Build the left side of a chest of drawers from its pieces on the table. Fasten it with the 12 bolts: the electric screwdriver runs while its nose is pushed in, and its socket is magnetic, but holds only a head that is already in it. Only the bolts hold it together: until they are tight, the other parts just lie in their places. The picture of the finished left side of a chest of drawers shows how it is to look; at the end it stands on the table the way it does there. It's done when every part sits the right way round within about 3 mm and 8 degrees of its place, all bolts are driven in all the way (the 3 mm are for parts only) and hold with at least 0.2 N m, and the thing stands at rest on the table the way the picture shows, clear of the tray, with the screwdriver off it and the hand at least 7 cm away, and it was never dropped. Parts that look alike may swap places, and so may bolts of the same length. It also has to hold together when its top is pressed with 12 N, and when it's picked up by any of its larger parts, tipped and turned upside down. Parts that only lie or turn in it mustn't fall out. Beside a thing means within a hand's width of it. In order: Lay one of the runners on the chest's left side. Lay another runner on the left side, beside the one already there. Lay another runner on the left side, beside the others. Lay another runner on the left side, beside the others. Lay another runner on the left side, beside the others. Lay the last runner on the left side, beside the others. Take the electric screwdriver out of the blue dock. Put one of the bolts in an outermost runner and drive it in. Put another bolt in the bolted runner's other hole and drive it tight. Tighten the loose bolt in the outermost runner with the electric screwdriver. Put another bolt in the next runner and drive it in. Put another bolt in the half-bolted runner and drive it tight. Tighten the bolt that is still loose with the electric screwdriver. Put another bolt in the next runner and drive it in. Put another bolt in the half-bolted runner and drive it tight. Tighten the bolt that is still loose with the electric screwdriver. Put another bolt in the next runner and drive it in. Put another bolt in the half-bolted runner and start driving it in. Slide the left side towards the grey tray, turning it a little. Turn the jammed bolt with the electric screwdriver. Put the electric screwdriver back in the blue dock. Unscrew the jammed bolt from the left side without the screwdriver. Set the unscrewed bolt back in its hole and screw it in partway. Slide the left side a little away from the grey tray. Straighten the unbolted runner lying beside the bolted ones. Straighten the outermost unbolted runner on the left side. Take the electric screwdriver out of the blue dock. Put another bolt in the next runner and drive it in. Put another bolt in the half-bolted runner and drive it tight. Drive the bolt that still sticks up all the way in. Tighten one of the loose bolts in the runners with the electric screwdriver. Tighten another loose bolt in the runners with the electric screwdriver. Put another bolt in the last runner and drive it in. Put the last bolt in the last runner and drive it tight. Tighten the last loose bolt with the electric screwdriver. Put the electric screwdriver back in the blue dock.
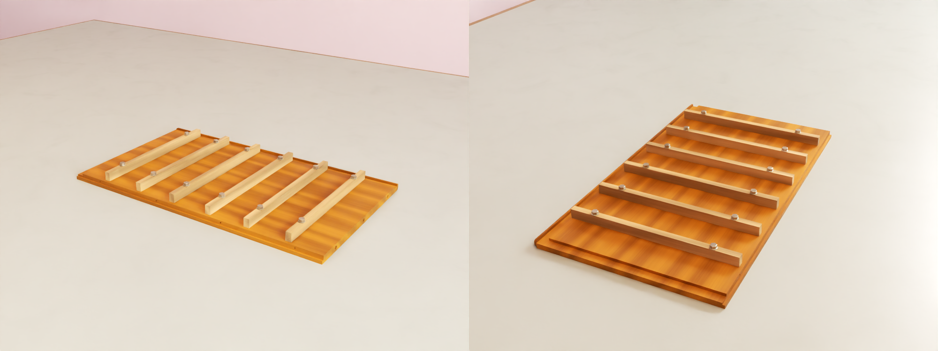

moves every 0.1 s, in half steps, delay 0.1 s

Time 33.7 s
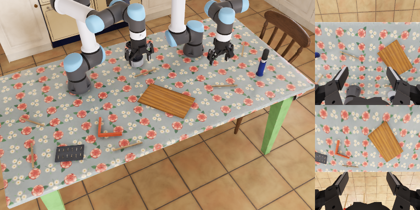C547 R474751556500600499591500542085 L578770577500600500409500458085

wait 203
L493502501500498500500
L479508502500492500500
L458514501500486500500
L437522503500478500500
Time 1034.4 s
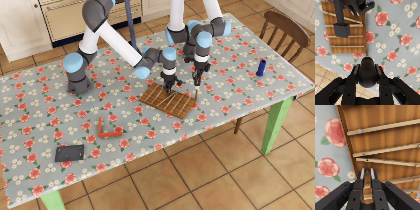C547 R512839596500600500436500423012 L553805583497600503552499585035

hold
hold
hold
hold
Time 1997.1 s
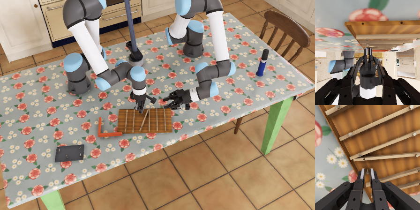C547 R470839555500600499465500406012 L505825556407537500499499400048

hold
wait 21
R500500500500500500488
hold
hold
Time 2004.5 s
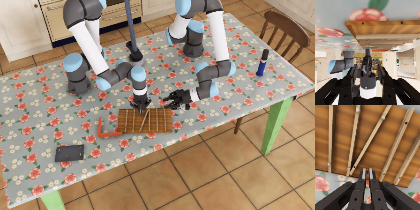C547 R471839555500600500403500475006 L505825556407537500499499400048

R500500500
hold
hold
hold
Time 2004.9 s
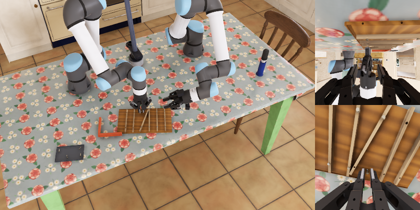C547 R471839555500600500403500474012 L505825556407537500499499400048

R500500500500502500500
R500500500500534500500
R498500499500576500500
R498500499500602500500
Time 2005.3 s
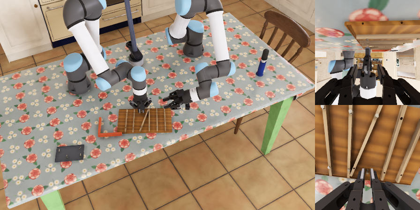C547 R470839555500600500400500493012 L505825556407537500499499400048

R500500500500608500500
R500500500500606500500
R500500500500608500500
R500498500500608500500
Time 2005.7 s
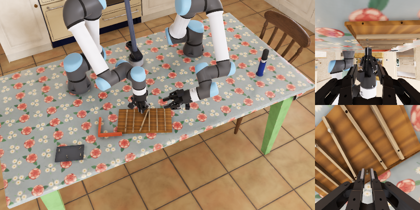C547 R470840555501600500426501568012 L505825556407537500499499400048

R500498500500606500500
R500500500500606500500
R500500500500606500500
R500500500500608500500
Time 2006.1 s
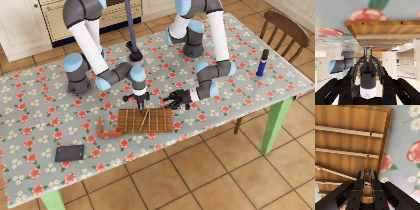C547 R470839555501600500499500600012 L505825556407537500499499400048

R500500500500608500500
R500500500500608500500
R500500500500606500500
R500500500500606500500
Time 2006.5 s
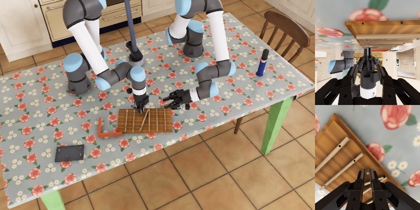C547 R470839555501600499572500569012 L505825556407537500499499400048

R500500500500608500500
R500500500500606500500
R500500500500606500500
R500500500501606498500
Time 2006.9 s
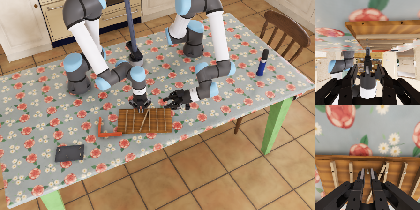C547 R470839555500600499600500494012 L505825556407537500499499400048

R500500500501606498500
R500500500500608500500
R500500500500606500500
R500500500500606500500
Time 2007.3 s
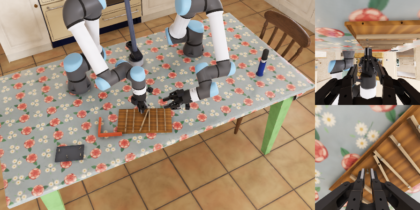C547 R470839555501600499564499423012 L505825556407537500499499400048

R500500500500608500500
R500500500500608500500
R500500500500606500500
R500500500500576500500
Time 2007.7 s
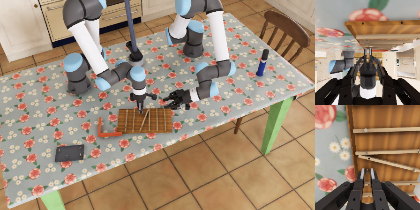C547 R470839555500600499488499401012 L505825556407537500499499400048

R500500500500530500500
hold
hold
hold
hold
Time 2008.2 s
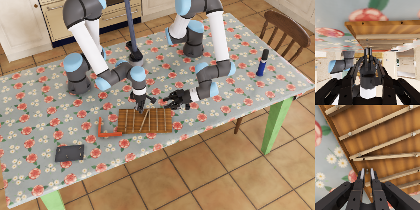C547 R470839555500600499465500406012 L505825556407537500499499400048

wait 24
R500500500500500500488
hold
hold
hold
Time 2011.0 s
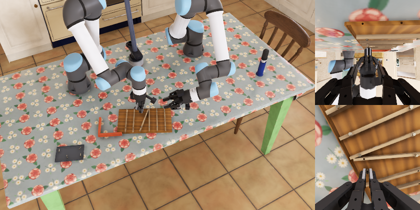C547 R470839555500600499465500406006 L505825556407537500499499400048

hold
hold
hold
hold
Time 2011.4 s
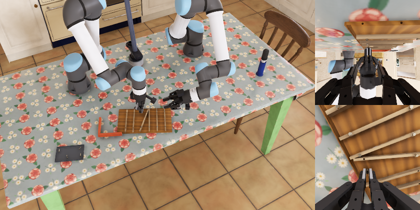C547 R470839555500600499465500406006 L505825556407537500499499400048

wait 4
R500500500500498500500
R500500500500466500500
R500500500500426500500
R500500500500406500500
R500500500500402500500
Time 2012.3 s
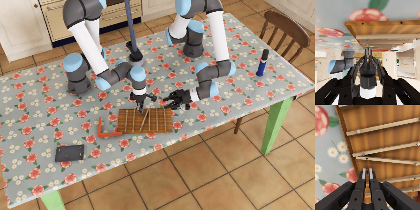C547 R470839555500600499493499400006 L505825556407537500499499400048

R500500500500402500500
R500500500500400500500
R500500500500400500500
R500500500500400500500
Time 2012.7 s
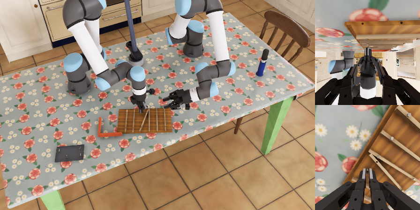C547 R470839555501600499563499422006 L505825556407537500499499400048

R500500500500400500500
R500500500500400500500
R500500500499402502500
R500500500499402502500
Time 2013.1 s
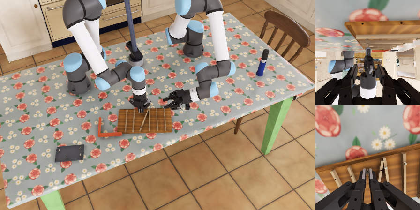C547 R471839555501600499599499487006 L505825556407537500499499400048

R500500500500400500500
R500500500500400500500
R500500500500402500500
R500500500500402500500
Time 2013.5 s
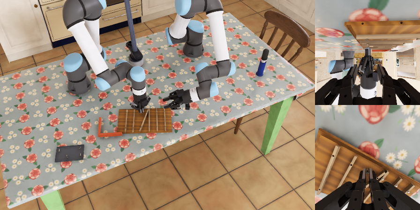C547 R471839555501600500581499559006 L505825556407537500499499400048

R500500500500400500500
R500500500498400499500
R500500500498400499500
R500500500500400500500
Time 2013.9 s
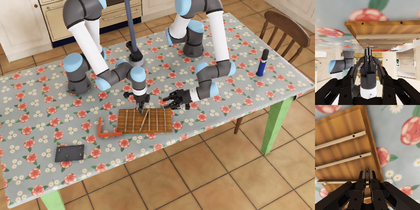C547 R471839555501600500518500598006 L505825556407537500499499400048

R500500500500400500500
R500500500498400499500
R500500500498402499500
R499500497500402500500
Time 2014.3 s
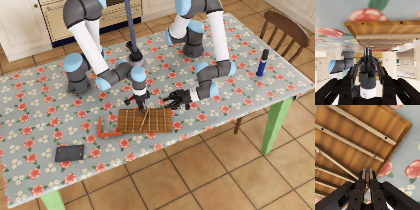C547 R471839555501600500445501584006 L505825556407537500499499400048

R499500497500400500500
R501500498500400500500
R500500500500400500500
R500500500500404500500
